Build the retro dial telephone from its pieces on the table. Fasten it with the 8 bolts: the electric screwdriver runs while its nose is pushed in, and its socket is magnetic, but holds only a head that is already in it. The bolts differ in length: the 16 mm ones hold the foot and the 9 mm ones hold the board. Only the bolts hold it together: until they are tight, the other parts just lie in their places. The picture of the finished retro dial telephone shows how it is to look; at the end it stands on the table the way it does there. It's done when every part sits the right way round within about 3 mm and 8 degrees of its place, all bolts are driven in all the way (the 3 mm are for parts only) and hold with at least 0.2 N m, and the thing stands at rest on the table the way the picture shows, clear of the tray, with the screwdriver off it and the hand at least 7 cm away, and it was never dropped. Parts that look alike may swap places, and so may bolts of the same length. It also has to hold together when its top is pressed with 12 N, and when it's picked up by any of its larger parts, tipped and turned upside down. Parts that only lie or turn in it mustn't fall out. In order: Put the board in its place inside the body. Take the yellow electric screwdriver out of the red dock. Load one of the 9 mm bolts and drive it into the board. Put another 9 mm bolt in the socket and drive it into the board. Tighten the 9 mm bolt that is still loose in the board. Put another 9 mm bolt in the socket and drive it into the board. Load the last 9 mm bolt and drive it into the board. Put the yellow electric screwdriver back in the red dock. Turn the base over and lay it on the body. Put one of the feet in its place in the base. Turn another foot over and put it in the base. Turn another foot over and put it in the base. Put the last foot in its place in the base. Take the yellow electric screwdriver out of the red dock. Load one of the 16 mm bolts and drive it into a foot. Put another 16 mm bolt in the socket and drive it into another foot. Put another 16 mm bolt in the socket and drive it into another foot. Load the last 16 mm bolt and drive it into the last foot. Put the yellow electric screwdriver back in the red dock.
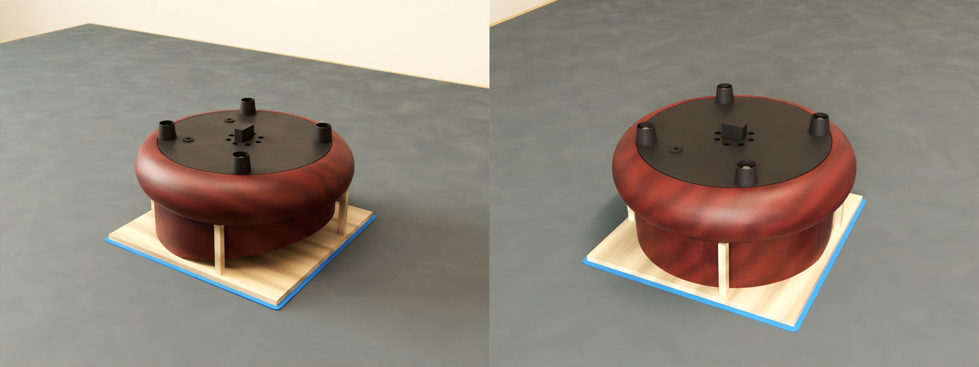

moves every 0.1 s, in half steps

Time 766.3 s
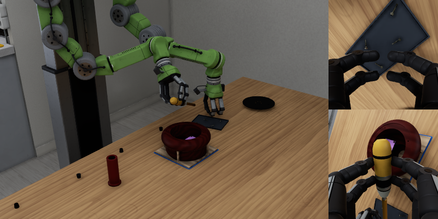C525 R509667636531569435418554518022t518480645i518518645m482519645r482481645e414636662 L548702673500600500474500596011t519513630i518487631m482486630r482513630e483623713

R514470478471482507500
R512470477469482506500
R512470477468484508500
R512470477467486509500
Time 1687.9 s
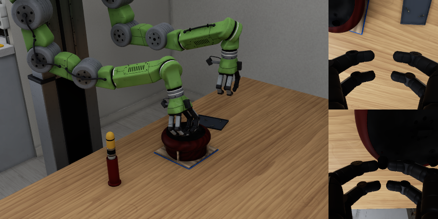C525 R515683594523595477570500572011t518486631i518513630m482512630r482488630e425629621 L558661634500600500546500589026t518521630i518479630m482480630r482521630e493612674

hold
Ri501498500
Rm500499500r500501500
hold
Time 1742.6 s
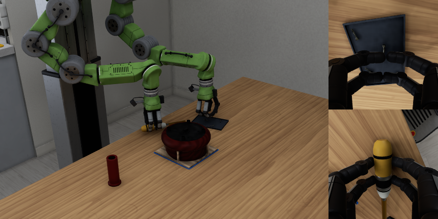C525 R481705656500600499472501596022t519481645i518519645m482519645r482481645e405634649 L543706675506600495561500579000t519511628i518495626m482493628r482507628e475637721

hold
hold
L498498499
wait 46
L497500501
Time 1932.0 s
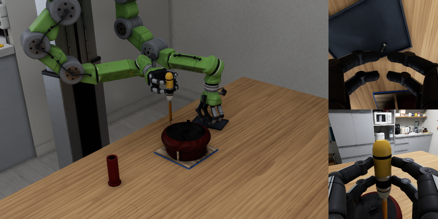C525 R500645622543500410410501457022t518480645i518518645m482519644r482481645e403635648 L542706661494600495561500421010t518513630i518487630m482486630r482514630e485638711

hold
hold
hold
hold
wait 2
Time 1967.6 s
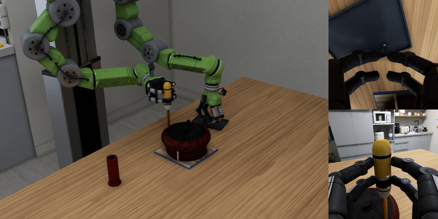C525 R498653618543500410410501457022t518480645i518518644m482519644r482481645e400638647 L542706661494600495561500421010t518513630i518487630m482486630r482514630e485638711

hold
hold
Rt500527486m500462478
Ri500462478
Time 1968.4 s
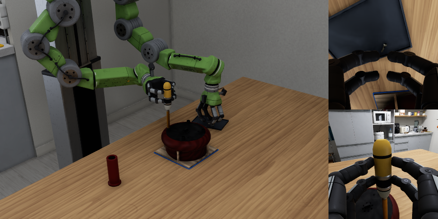C525 R498653618543500410410501457022t518481645i518519645m482519645r482481645e400638647 L542706661494600495561500421010t518513630i518487630m482486630r482514630e485638711

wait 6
R498502499
R498498499
R498498499
R497496501
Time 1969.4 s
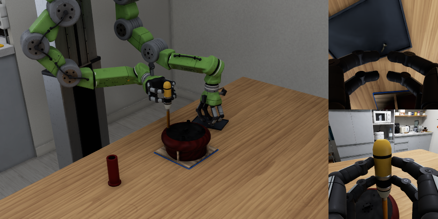C525 R498653618543500410410501457022t518481645i518519645m482519645r482481645e400637647 L542706661494600495561500421010t518513630i518487630m482486630r482514630e485638711

hold
hold
R497504501
R497508501
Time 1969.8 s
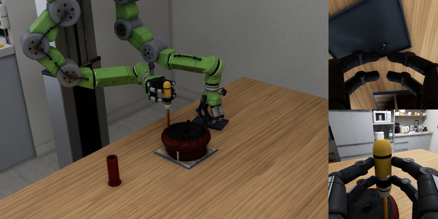C525 R498652619543500410410501457022t518481645i518519645m482519645r482481645e400637647 L542706661494600495561500421010t518513630i518487630m482486630r482514630e485638711

R497510501
R498512499
Rt500525487i500461477m500460476
Rt500522490i500457473m500457473r500535481
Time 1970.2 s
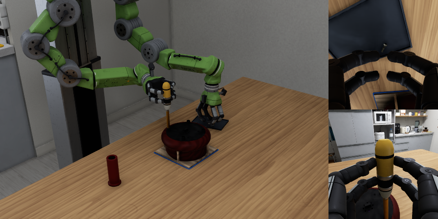C525 R498653619544500410410502456021t518485642i518522647m482523647r482485642e400638647 L542706661494600495561500421010t518513630i518487630m482486630r482514630e485638711

Rt500519492i500455471m500454470r500532484
hold
Rt500524489i500459475m500458474r500537480
Rt500526487i500462477m500461476r500539477
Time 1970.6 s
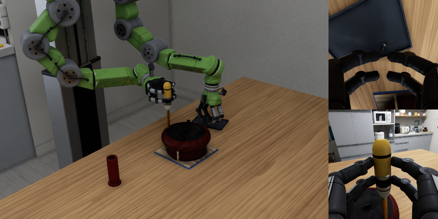C525 R497653619544500410410501456022t518480645i518518645m482519645r482481645e400638647 L542706661494600495561500421010t518513630i518487630m482486630r482514630e485638711

Ri500463478m500462477
hold
R498504499
R498500499m500461477
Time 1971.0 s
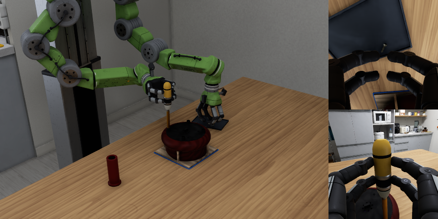C525 R498653619543500410410501457022t518480645i518518645m482519645r482481645e400638647 L542706661494600495561500421010t518513630i518487630m482486630r482514630e485638711

R498496499
R498492499
R498488499
R498482499
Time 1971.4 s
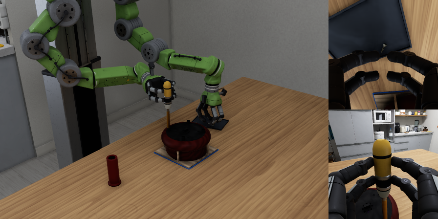C525 R498652618544501410410501456022t518480645i518518645m482519645r482481645e400637647 L542706661494600495561500421010t518513630i518487630m482486630r482514630e485638711

R497476501
R497482501
R499486502498502499500
R497490501
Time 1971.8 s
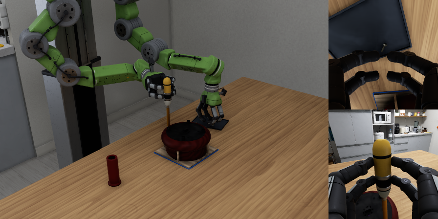C525 R498649618543500410410501457022t518480645i518518645m482519645r482481645e400636647 L542706661494600495561500421010t518513630i518487630m482486630r482514630e485638711

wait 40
Rm500461476
hold
hold
hold
hold
hold
hold
hold
hold
hold
hold
hold
hold
hold
hold
hold
hold
hold
hold
hold
hold
hold
hold
hold
hold
hold
hold
hold
hold
Rr499539477
Rr499539477
Rm499461476r499539477
Rm499461476r499539477
Rm499461476r499539477
Rm499461476r499539477
Rm499461476r499539477
Rm499461476r499539477
Rm499461476r499539477
Rm499461476r499539477
Rm499461476r499539477
Rm499461476r499539477
Rm499461476r499539477
Rm499461476r499539477
Rm499461476r499539477
Rm499461476r499539477
Rm499461476r499539477
Rm499461476r499539477
Rm499461476r499539477
Rm499461476r499539477
Rm499461476r499539477
Rm499461476r499539477
Rm499461476r499539477
Ri499462477m499461476r499539477
Ri499462477m499461476r499539477
Rm499461476r499539477
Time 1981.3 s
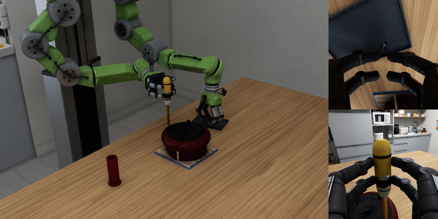C525 R497648618543500410410501457022t518480645i518518645m482519645r482481645e400636647 L542706661494600495561500421010t518513630i518487630m482486630r482514630e485638711

Rm499461476r499539477
Rm499461476r499539477
Rm499461476r499539477
Ri499462477m499461476r499539477
Ri499462477m499461476r499539477
Ri499462477m499461476r499539477
Ri499462477m499461476r499539477
Ri499462477m499461476r499539477
Ri499462477m499461476r499539477
Ri499462477m499461476r499539477
Ri499462477m499461476r499539477
Ri499462477m499461476r499539477
Ri499462477m499461476r499539477
Ri499462477m499461476r499539477
Ri499462478m499461476r499539478
Ri499462478m499461476r499539478
Ri499462477m499461476r499539477
Ri499462477m499461476r499539477
Ri499462477m499461476r499539477
Ri499462478m499461476r499539478
Ri499462478m499461476r499539478
Ri499462478m499461476r499539478
Ri499462477m499461476r499539477
Ri499462477m499461476r499539477
Ri499462478m499461476r499539478
Ri499462478m499461476r499539478
Rt501526488i499462478m499461476r499539478
Ri499462478m499461476r499539478
Ri499462477m499461476r499539477
Ri499462477m499461476r499539477
Ri499462477m499461476r499539477
Ri499462477m499461476r499539477
Ri499462477m499461476r499539477
Ri499462477m499461476r499539477
Ri499462477m499461476r499539477
Ri499462477m499461476r499539477
Ri499462477m499461476r499539477
Ri499462478m499461476
Ri499462478m499461476
Ri499462478m499461476
Ri499462478m499461476
Ri499462478m499461476
Rm499461476
Rm499461476
Rm499461476
Rt500526488m499461476
Rm499461476
Rm499461476
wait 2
R499494502
R498488504503500499500
R498478505506500496500
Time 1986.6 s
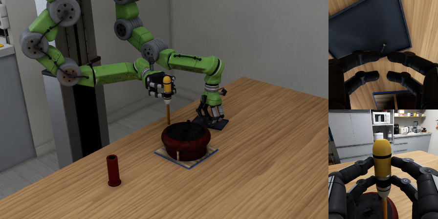C525 R498647618543501410410501457022t519480645i518518645m482519645r482481645e400636647 L542706661494600495561500421010t518513630i518487630m482486630r482514630e485638711

R497466507511500494500
R496458514518500493500
R496460520526502490500
R496468524532504488500
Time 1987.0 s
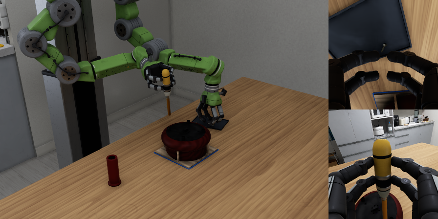C525 R497640621543511410410512459022t519480645i518518645m482519645r482481645e400634647 L542706661494600495561500421010t518513630i518487630m482486630r482514630e485638711

R495482531533506486500
R493498536533508486500
R494510539533508486500
R492520538533510486500
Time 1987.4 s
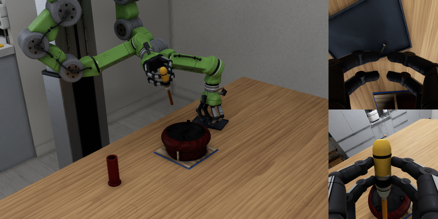C525 R496639629541529413410531468022t519480645i518518645m482519645r482481645e403633648 L542706661494600495561500421010t518513630i518487630m482486630r482514630e485638711

R492528533534510489500
R491532531534512489500
R491534529534512489500
R492536527534514489500
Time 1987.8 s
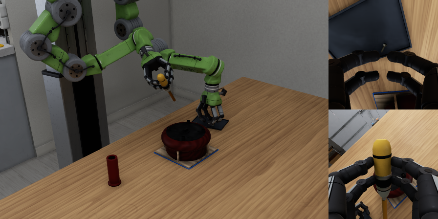C525 R494647636537546420412546485022t519480645i518518645m482519645r482481645e405633649 L542706661494600495561500421010t518513630i518487630m482486630r482514630e485638711

R490536526533516491500
R490538526533516491500
R490536526533516491500
R489536524530518492500
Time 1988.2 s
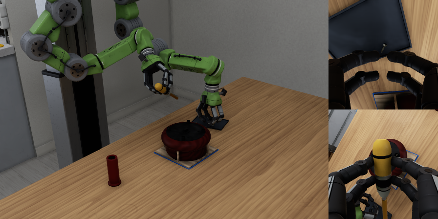C525 R493656642533562429416553508022t519480645i518518645m482519645r482481645e406632650 L542706661494600495561500421010t518513630i518487630m482486630r482514630e485638711

R490538522530518492500
R490538522532518492500
R488538521531520494500
R487540518530522496500
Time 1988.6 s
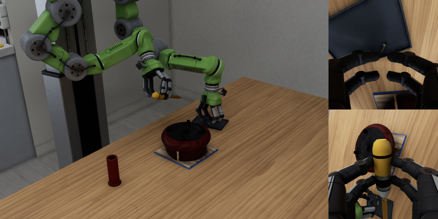C525 R491666647527576440422554532022t519480645i518518645m482519645r482481645e406632650 L542706661494600495561500421010t518513630i518487630m482486630r482514630e485638711

R488544517530522496500
R488544517528522497500
R488544517528522497500
R488542517529524498500
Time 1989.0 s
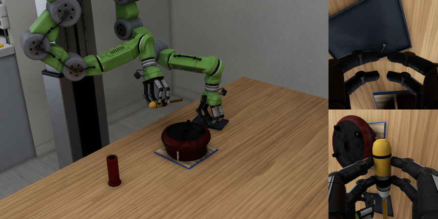C525 R489676651520586454431546556022t519480645i518518645m482519645r482481645e405632650 L542706661494600495561500421010t518513630i518487630m482486630r482514630e485638711

R488542517529524500500
R492542514526524501500
R493542510526526501500
R492544508525526502500
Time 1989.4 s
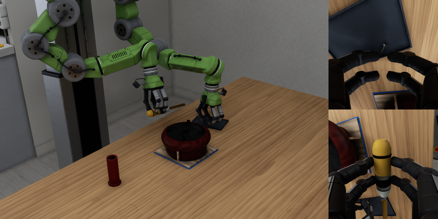C525 R487687654512594470444532576022t519480645i518518645m482519645r482481645e406633649 L542706661494600495561500421010t518513630i518487630m482486630r482514630e485638711

R492546508525526502500
R495546506524526504500
R496544505524526504500
R494544504524526506500
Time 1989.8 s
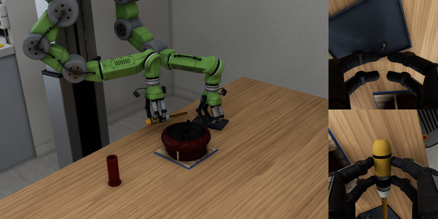C525 R485698656504599486460514591022t519480645i518518645m482519645r482481645e407634649 L542706661494600495561500421010t518513630i518487630m482486630r482514630e485638711

R496536505519524506500
R497528503515518505500
R497518503510512502500
R497510501506506501500
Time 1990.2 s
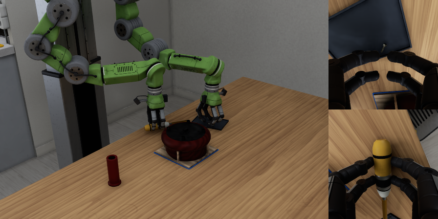C525 R485705657499600498473502596022t519480645i518518645m482519645r482481645e409635649 L542706661494600495561500421010t518513630i518487630m482486630r482514630e485638711

hold
hold
R497498501
hold
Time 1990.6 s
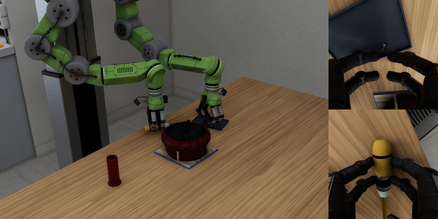C525 R485706657499600499474500597022t519480645i518518645m482519645r482481645e409635649 L542706661494600495561500421010t518513630i518487630m482486630r482514630e485638711

hold
hold
hold
Rt499526488
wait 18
Rt501526488
hold
hold
hold
hold
hold
hold
hold
hold
Rm500461475
hold
hold
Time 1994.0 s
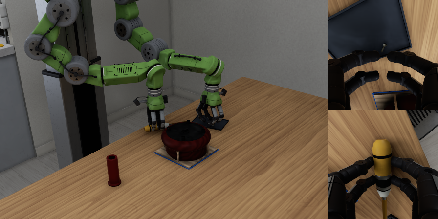C525 R485706657499600499474501597022t518480645i518518645m482519645r482481645e409635649 L542706661494600495561500421010t518513630i518487630m482486630r482514630e485638711

hold
hold
hold
hold
hold
hold
hold
hold
Rt499526488
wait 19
Rt501526488
R497500501
R495502502501498498500t500525488i500463478m500462476r500538478
R495504502t500523489i500465480m500464478r500536480
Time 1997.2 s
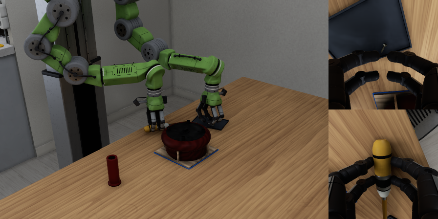C525 R484706657499600499473500596022t519480645i518518645m482519645r482481645e408636649 L542706661494600495561500421010t518513630i518487630m482486630r482514630e485638711

R496508500t500521491i500469484m500467482r500532484
R498506499t500510497i500485495m500484494r500516495
Rt500499500i500500501m500500501r500500501
R499498502i500501500m500501500r500499500
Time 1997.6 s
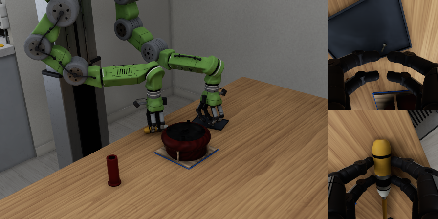C525 R484708657499600499473500596025t519478646i518519646m482520646r482479647e408636649 L542706661494600495561500421010t518513630i518487630m482486630r482514630e485638711

R498500504t500501499i500499499m500499499r500502499
Rt500501499i500499499m500499499r500501499
R497502501t500500499i500500499m500500499r500501499
Rt500494500i500508500m500507500r500493499
R497502501t500491501i500510501m500510501r500491500
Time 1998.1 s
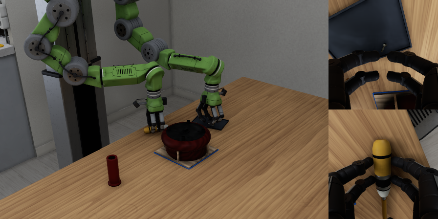C525 R484708657500600499473500596029t519476645i518521645m482522645r482477646e408636649 L542706661494600495561500421010t518513630i518487630m482486630r482514630e485638711

Ri500510501r500491500
Rt500497501i500505501m500505501r500496501
Rt500499501i500500501m500500501r500500501
R500500500t500505499i500491499m500491499r500509499
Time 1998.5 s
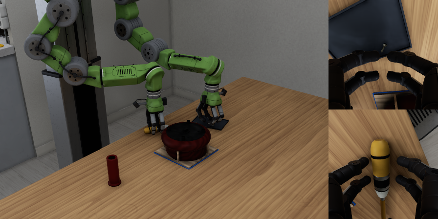C525 R484708657500600499473500596045t519469646i518530646m482530646r482469646e408636649 L542706661494600495561500421010t518513630i518487630m482486630r482514630e485638711

Rt500513497i500480495m500481495r500519495
Rt500519494i500474491m500474491r500526491
Rt500498502i500504502m500504502r500497502
Rt500496503i500508503m500508503
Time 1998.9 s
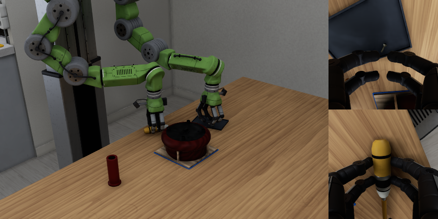C525 R484708657500600499473500596024t519478644i518518644m482519644r482479644e408636649 L542706661494600495561500421010t518513630i518487630m482486630r482514630e485638711

Rt500495503i500510503m500509503r500494503
Rt500499500i500505501m500505501r500496501
Ri500501500m500501500
Rr500500499
Rr500501500
Rm500499500
Rr500501500
hold
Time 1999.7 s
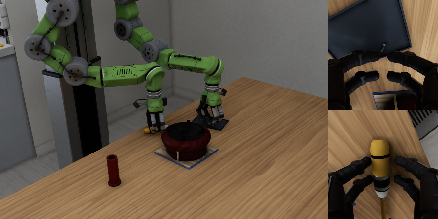C525 R484708657500600499473500596037t519474647i518527647m482526647r482474647e408636649 L542706661494600495561500421010t518513630i518487630m482486630r482514630e485638711

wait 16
Rt500501500i500498500m500498500r500502500
Rt500505499i500492498m500492498r500508498
Rt500511497i500484495m500484495r500516495
Rt500515495i500478492m500478492r500522492
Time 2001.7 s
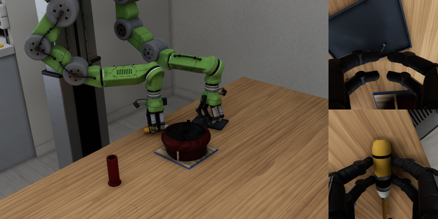C525 R484708657500600499473500596025t519478646i518519645m482520645r482479645e408636649 L542706661494600495561500421010t518513630i518487630m482486630r482514630e485638711

Ri500483494
Rm500483494
Ri500485495
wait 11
Rt500521491i500473487m500471486r500531486
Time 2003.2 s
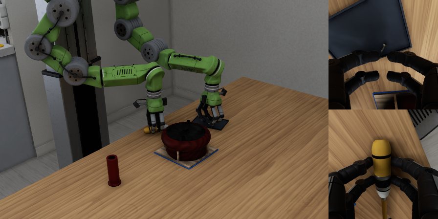C525 R484708657499600499473500596024t519478645i518518645m482519645r482479645e408636649 L542706661494600495561500421010t518513630i518487630m482486630r482514630e485638711

Rt500528486i500464479m500463478r500540478
Ri500463478m500462477r500540477
hold
Ri500464480m500463479
Rt500528486r500540477
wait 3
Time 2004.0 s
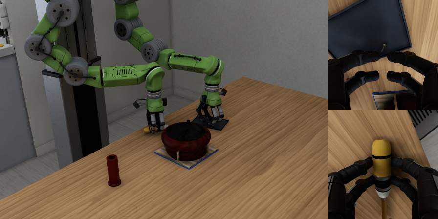C525 R484708657499600499473500596022t519479645i518518644m482518644r482480645e408636649 L542706661494600495561500421010t518513630i518487630m482486630r482514630e485638711

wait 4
R499496502
R499486502
R497478501
R497482501
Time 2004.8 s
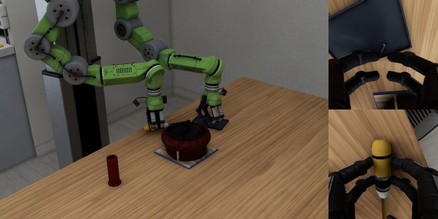C525 R484706657500600499473500596022t519479645i518518644m482518644r482480645e408636649 L542706661494600495561500421010t518513630i518487630m482486630r482514630e485638711

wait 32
Rr500540476
hold
hold
L497504501
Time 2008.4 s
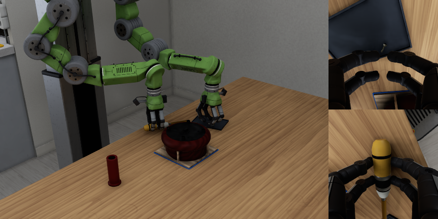C525 R484705657499600499473500596022t519479645i518518644m482518644r482480645e408635649 L542706661494600495561500421010t518513630i518487630m482486630r482514630e485638711

L500512500
L500520500
L500526500
L500524500
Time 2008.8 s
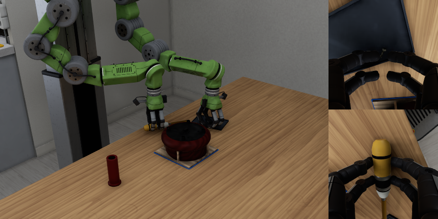C525 R484705657499600499473500596022t519479645i518518644m482518644r482480645e408635649 L543711661493600495561500421010t518513630i518487630m482486630r482514630e486639710

L497516501
Ri500465481
L498500499
hold
Lt500501501i500499501
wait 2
